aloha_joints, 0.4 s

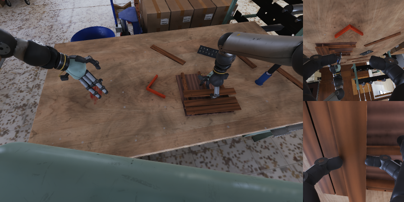R joints 92 21 -128 60 -65 24 118, 607 -261 58, -15 -4 -99, 96 23 -16, 33, tips 0 -26 129, 23 77 145, 0 24 130, -23 78 145. L joints 86 86 -90 123 -48 8 -32, 503 292 242, 40 -51 -76, 89 40 21, 49, tips 0 34 129, 23 -102 129, 0 -33 131, -23 -102 130. Torso joints 748. Base. Camera 123 11 699, 51 7 -86, 14 -99 0
[1.504, 1.510, -1.575, 2.139, -0.830, 0.142, -0.565, 0.39, 0.000, 0.034, 0.129, 0.023, -0.102, 0.129, 0.000, -0.033, 0.131, -0.023, -0.102, 0.130, 1.608, 0.361, -2.242, 1.048, -1.143, 0.418, 2.059, 0.26, 0.000, -0.026, 0.129, 0.023, 0.077, 0.145, 0.000, 0.024, 0.130, -0.023, 0.078, 0.145, 0.748, 0.000, 0.000, 0.000]

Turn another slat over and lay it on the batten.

[1.504, 1.509, -1.575, 2.139, -0.830, 0.142, -0.565, 0.39, 0.000, 0.034, 0.129, 0.023, -0.102, 0.129, 0.000, -0.033, 0.131, -0.023, -0.103, 0.129, 1.609, 0.363, -2.241, 1.050, -1.143, 0.417, 2.059, 0.14, 0.000, -0.010, 0.118, 0.023, 0.077, 0.145, 0.000, 0.003, 0.121, -0.023, 0.078, 0.145, 0.748, 0.000, 0.000, 0.000]
